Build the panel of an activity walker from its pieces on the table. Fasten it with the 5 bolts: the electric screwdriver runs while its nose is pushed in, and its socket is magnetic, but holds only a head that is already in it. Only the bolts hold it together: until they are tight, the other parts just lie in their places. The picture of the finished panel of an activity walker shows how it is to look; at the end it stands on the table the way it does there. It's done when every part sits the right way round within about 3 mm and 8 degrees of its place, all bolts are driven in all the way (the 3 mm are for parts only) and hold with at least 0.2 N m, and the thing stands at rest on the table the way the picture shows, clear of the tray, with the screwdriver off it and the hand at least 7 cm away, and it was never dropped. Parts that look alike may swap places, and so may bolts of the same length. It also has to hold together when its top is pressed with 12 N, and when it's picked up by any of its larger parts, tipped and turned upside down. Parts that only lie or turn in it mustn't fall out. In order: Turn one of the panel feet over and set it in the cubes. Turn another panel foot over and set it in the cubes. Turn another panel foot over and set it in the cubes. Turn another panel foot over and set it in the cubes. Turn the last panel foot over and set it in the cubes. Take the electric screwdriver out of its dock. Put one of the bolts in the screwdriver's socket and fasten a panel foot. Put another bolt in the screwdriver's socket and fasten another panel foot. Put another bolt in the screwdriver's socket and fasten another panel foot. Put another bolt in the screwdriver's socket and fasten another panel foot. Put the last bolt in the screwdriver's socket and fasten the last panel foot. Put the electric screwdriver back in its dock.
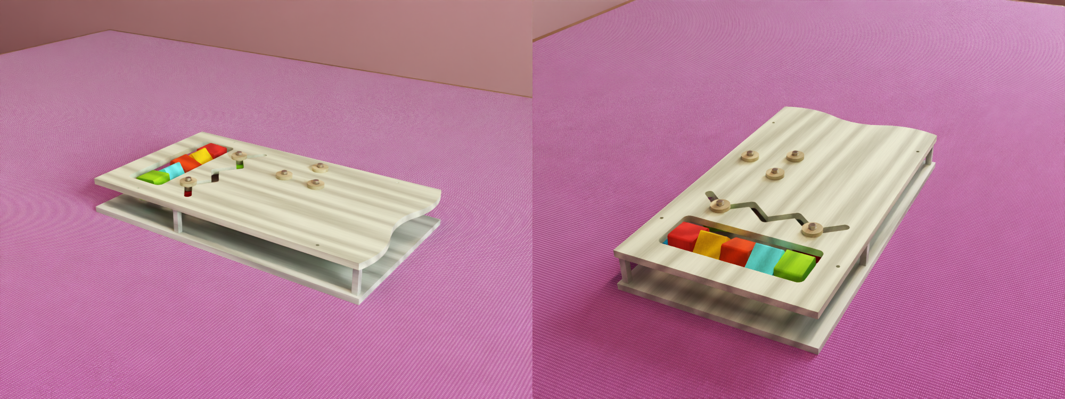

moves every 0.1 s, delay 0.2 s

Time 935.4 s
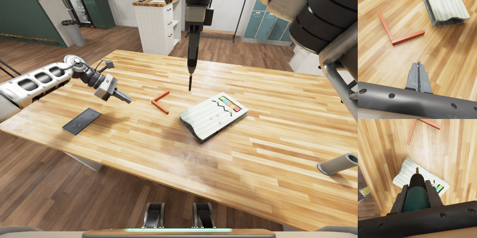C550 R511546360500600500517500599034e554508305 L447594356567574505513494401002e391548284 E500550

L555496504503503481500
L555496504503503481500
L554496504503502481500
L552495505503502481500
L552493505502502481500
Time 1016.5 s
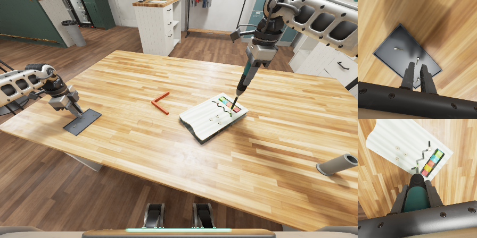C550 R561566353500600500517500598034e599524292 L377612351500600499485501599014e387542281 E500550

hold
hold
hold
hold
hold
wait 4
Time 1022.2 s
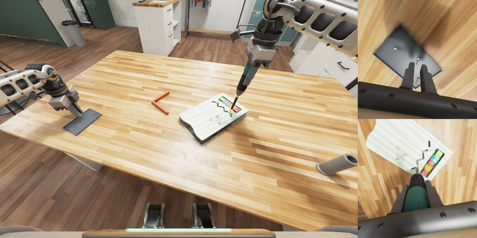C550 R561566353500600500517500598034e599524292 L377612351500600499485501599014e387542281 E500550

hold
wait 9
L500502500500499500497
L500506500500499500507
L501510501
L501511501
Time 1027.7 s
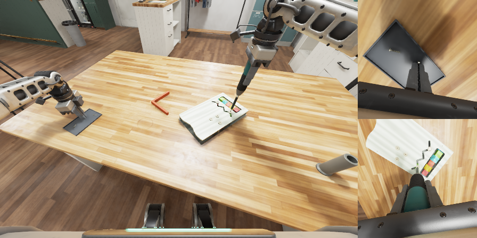C550 R561566353500600500517500598034e599524292 L378619352500600500484500599002e390545283 E500550

hold
hold
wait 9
R500500500
R500503500
R500505500
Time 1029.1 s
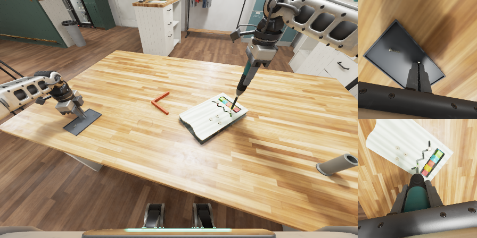C550 R561566353500600500517500598034e599524292 L378619352500600500484500599002e390545283 E500550

R500506501
R500506501
R500507500
hold
hold
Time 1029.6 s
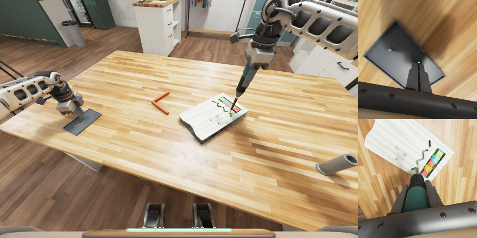C550 R562569353500600500517500599034e599525292 L378619352500600500484500599002e390545284 E500550

hold
R500501501
R499501500
R499502500
R499503500
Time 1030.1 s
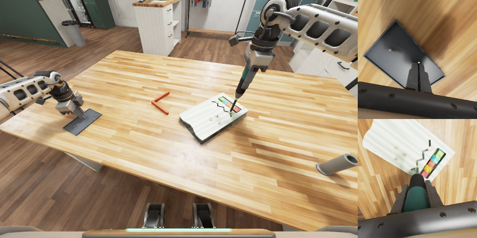C550 R562570353500600500517500598034e600526292 L378619352500600500484500599002e390545283 E500550

R500504501
R500505501
R499504501
R498504500
R499504499
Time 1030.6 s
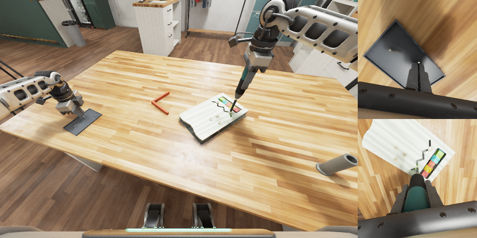C550 R562571353500600500517500598034e599526293 L378619352500600500484500599002e390545284 E500550

R499505499
R500505499
R501505499
hold
R501505500
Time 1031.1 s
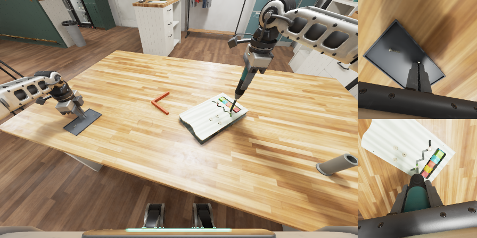C550 R562572353500600501517499598034e600526292 L378619352500600500484500599002e390545284 E500550

R500505501
R500505501
R500506500
hold
hold
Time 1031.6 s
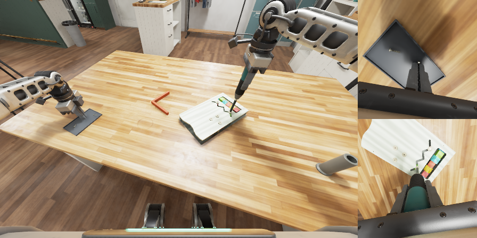C550 R562572353500600500517500598034e600527292 L378619352500600500484500599002e390545284 E500550

R500505500
hold
hold
hold
hold
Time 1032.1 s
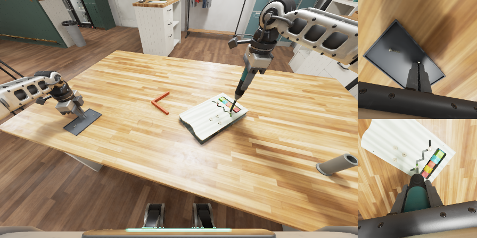C550 R562572353500600500517500598034e600527292 L378619352500600500484500599002e390545284 E500550

Re499518501
R500505500 Le499503499
R500506500
hold
hold
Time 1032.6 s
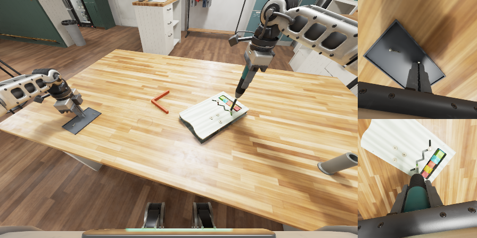C550 R562571353500600500517500598034e599529293 L378618352500600500484500599002e390545283 E500550

R500506500
hold
hold
hold
R500506500
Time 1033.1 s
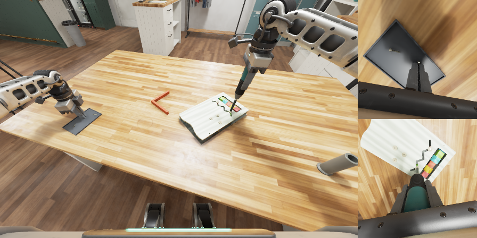C550 R562572353500600501517500598034e599529293 L378618352500600500484500599002e390545283 E500550

hold
hold
L500501500
R500506500 L500496500
L500488499
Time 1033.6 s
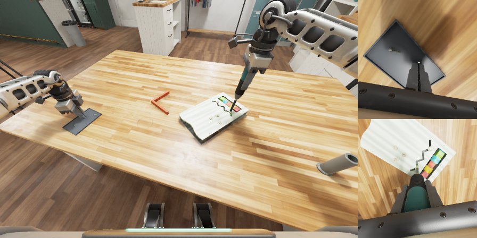C550 R562572353500600500517500598034e599529293 L378618352500600500484500599002e390545283 E500550

L501475499500501500500
L505465498500502499500
L517463498502509497500
R500506500 L530468499503518495500
L543481501504526493500
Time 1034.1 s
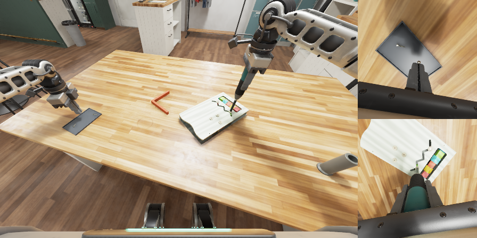C550 R562572353500600500517500598034e600529293 L381604351502600501490499599002e385539279 E500550

L551494502504530492500
L555501501504532491500
R500506500 L557500501505532491500
L557500501506532491500
L555500500507532491500
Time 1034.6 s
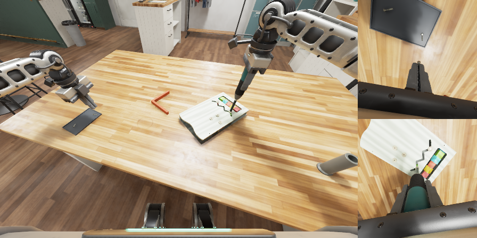C550 R562572353500600500517500598034e600529293 L407599351518598504542489590002e384539278 E500550

L554501500508531492500
L555501499509531492500
L555501498511531492500
L556499498512530492500
R500506500 L556498499513529492500
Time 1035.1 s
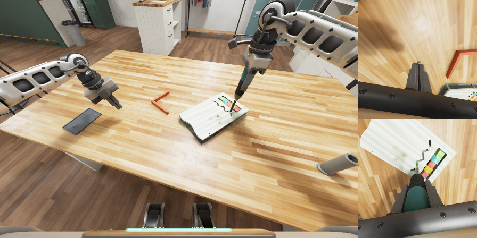C550 R562572353500600500516500599034e599529293 L437599351534594504581468549002e389544283 E500550

L555497501513529492500
L555497501514529492500e517507513
L555497500516529492500
L556498500517528491500
L558499500517527491500
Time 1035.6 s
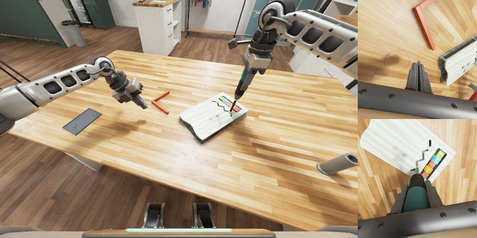C550 R562573353500600500517500598034e599530293 L464598350549587504587451496002e395548288 E500550

L557499500518526492500
L555498499520525492500
L555499499521525492500
L557501500522525492500
L557501502522524492500
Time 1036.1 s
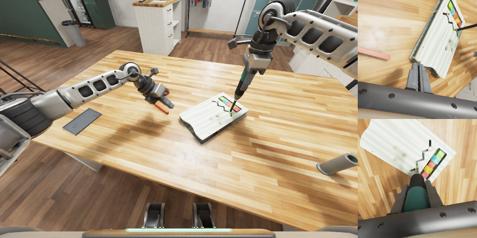C550 R562573353500600500517500598034e599530293 L497597350565576504560452435002e411555296 E500550

L555500502523523492500
L553498499524522492500
L553497496523522491500
L548502497521520492500
L541508499519518493500
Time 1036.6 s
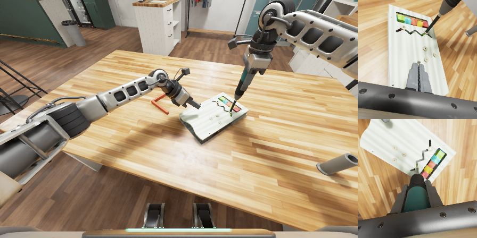C550 R562573353500600500517500598034e599529293 L524597349576565503522478405002e427560299 E500550

L525518499512511496500
L510525500505504498500
L501523501
L500515501
L500509501
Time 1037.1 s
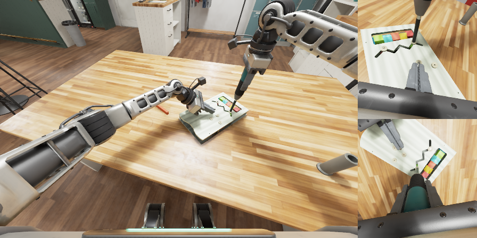C550 R562573353500600500517500598034e599529293 L539605349582557500500500400002e443567298 E500550

L500507502
L500505502
L499505501500500501500
R500506500
hold
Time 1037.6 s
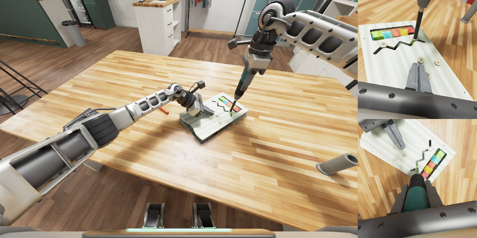C550 R562573353500600501517499598034e599530293 L539607349582557500500500400002e444568297 E500550

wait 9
R500507500
hold
hold
hold
hold
hold
hold
hold
R500506500
R500503500
R501500500
R501497500
R501494500
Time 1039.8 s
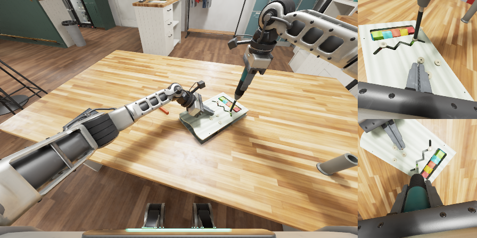C550 R562572353500600501517499598034e600529293 L539607349582557500500500400002e444568297 E500550

R500488500
R499478500 L499504500
R498469500 L499501500500500501500
R495466500 L499495500
R483470502e488480507 L498487501500500500500
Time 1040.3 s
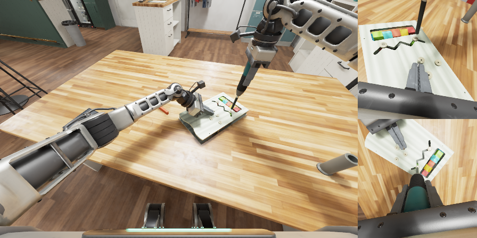C550 R562566353500600500517500599034e599527293 L539607349582557500500500400002e444568297 E500550

R469478504e481477510 L495481503500500497500
R458485505 L485482506500500491500
R452490507 L475485509500500486500
R449491508 L467485512500500482500
R449492507501500500500 L465485512500501480500
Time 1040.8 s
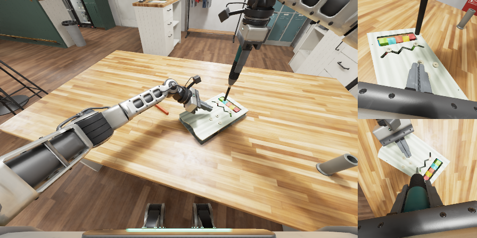C550 R544554355500600500517500598034e586518299 L533600351588547500500500400002e438569296 E500550

R450491506 L465486513500500479500
R451490506 L466487512500500480500
R455489505 L469488511500500483500
R461491504 L475490509500500486500
R473493503 L484493506500500490500
